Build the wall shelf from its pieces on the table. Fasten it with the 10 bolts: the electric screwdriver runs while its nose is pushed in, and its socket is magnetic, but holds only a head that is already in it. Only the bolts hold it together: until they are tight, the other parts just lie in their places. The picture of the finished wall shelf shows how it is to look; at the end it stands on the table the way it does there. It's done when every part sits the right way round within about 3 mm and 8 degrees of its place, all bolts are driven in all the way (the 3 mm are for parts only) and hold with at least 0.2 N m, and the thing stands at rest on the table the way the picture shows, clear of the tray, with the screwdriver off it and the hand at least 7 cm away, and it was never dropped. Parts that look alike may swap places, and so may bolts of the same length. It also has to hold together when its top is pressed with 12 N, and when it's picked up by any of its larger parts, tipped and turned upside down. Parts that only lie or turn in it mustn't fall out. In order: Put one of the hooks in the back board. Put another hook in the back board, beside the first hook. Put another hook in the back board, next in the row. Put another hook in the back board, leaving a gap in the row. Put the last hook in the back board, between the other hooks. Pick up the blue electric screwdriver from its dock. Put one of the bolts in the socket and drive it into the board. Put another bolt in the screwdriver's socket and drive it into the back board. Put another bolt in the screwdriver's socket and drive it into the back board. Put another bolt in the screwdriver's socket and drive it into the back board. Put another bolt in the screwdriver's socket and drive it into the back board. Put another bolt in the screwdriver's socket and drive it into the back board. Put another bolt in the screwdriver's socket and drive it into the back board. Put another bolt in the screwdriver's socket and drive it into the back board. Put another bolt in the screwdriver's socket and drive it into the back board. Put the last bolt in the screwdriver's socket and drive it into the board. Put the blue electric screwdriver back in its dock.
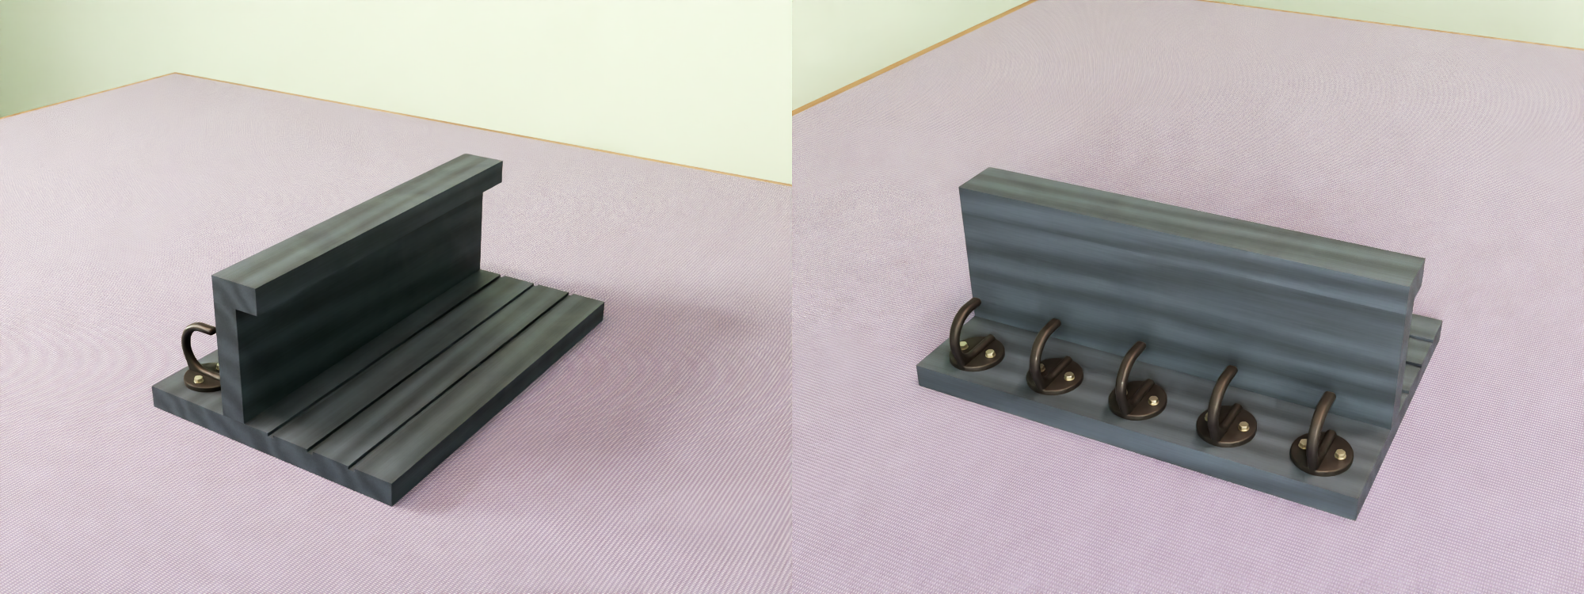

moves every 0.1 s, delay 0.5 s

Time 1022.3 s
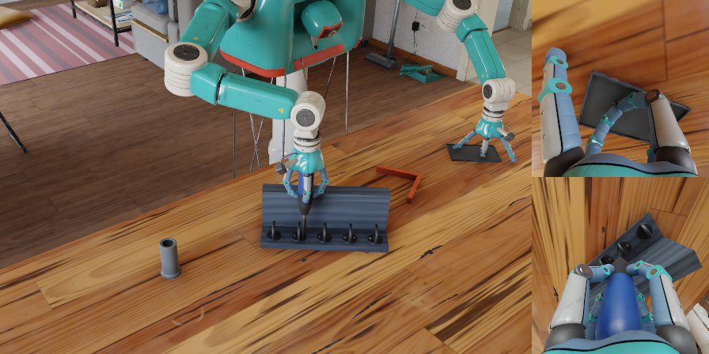C533 R521701538500600500498500600028t500480623i520500622m500521623r478500622e454633560 L664736641498600500457499410000t500506610i586500617m500494610r415500617e643644699

Ri459501466m502457463r540501468
Ri459501466m502457464r540501469 Li499500500
Ri459501466m502457464r540501469
Ri459501466m502457464r540501469 Lm500504497
Ri459501466m502457463r540501468 Lt500498499m500503498r495500497
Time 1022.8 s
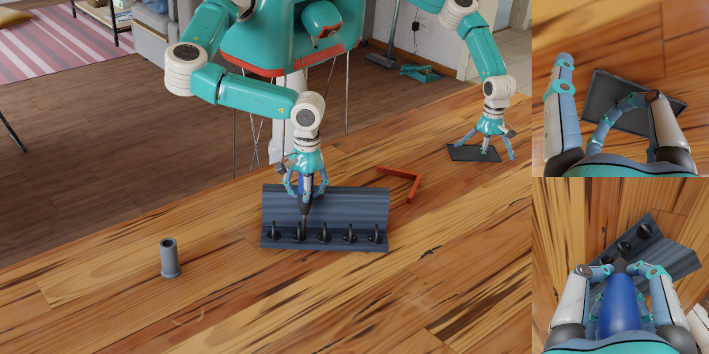C533 R521701538500600500498500600028t500480623i520500622m500521623r478500622e454633560 L664734641498600500457499410000t500506610i580500620m500494610r417500619e644643699

Ri459501466m502457463r540501468 Li502500499
Ri459501466m502457464r540501469 Lt500499499i503500498r494500496
Ri459501466m502457464r540501469 Li504500498
Ri459501466m502457464r540501469 Li504500498m500502498r497500498
Ri459501466m502457463r540501468 Lt500498499r498500498
Ri459501466m502457463r540501468 Li502500499
Ri459501466m502457464 Li502500499r498500499
Ri459501466m502457464r540501469
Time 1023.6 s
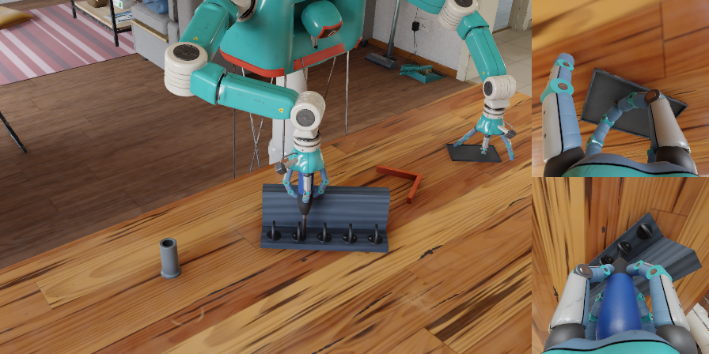C533 R521701538500600500498500600028t500480623i520500622m500521623r478500622e454633560 L664734641498600500457499410000t500506611i580500620m500494611r414500617e644643699

Ri459501466m502457464r540501469 Li501500499
Ri459501466m502457463r540501468
Ri459501466m502457463r540501468
Ri459501466m502457463r540501468
Ri459501466m502457464r540501469
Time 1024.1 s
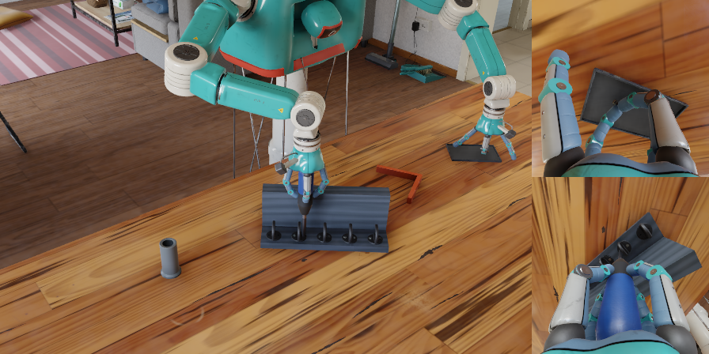C533 R521701538500600500498500600028t500480623i520500622m500521623r478500622e454633560 L664734641498600500457499410000t500505610i585500617m500494610r413500616e644643699

Ri459501466m502457464r540501469 Li501500500
Ri459501466m502457463r540501468
Ri459501466m502457463r540501468
Ri459501466m502457463r540501468
Ri459501466m502457464 Li501500499
Ri459501466m502457464
Ri459501466m502457464
Ri459501466m502457464 Li499500500
Ri459501466m502457464
Ri459501466m502457464
Ri459501466m502457464
Ri459501466m502457464
Ri459501466m502457463
Ri459501466m502457463
Ri459501466m502457464
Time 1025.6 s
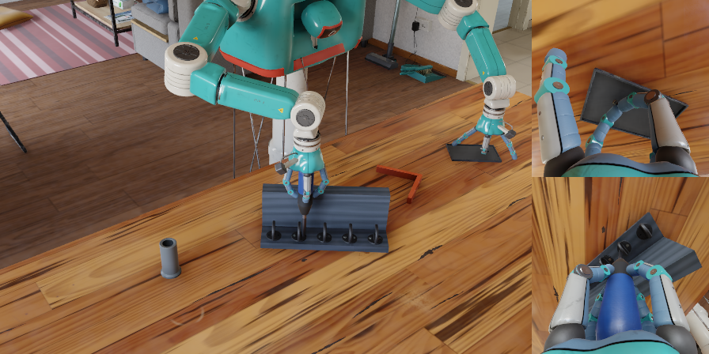C533 R521701538500600500498500600028t500480623i520500622m500521623r478500622e454633560 L664734641498600500457499410000t500505610i586500616m500494610r410500614e644643699

Ri459501466m502457464
Ri459501466m502457464
Ri459501466m502457464
Ri459501466m502457463
Ri459501466m502457463
Ri459501466m502457464
Ri459501466m502457464
Ri459501466m502457464
Ri459501466m502457463
Ri459501466m502457463
Ri459501466m502457464
Ri459501466m502457464
Ri459501466m502457464
Ri459501466m502457463
Ri459501466m502457463
Ri459501466m502457464
Ri459501466m502457464
Ri459501466m502457464
Rm502457463
Rm502457463
Rm502457464
Rm502457464
Rm502457464
Rm502457463
Rm502457463
Rm502457464
Rm502457464
Rm502457464
Rm502457463
Rm502457463
Rm502457464
Rm502457464
Rm502457464
Rm502457463
Rm502457463
Rm502457464
Rm502457464
Rt501532478m502457464
Rt501532478m502457463
Rt501532478m502457463
Rt501532478m502457464
Rt501532478m502457464
Rt501532478m502457464
Rt501532478m502457463
Rt501532478m502457463
Rt501532478m502457464
Rt501532478m502457464
Rt501532478m502457464
Rt501532478m502457463 Lm500503499
Rt501532478m502457463
Rt501532478m502457464
Rt501532478m502457464
Rt501532478m502457464
Rt501532478m502457463
Rt501532478m502457463
Rt501532478m502457464
Rt501532478m502457464
Rt501532478m502457464
Rt501532478m502457463
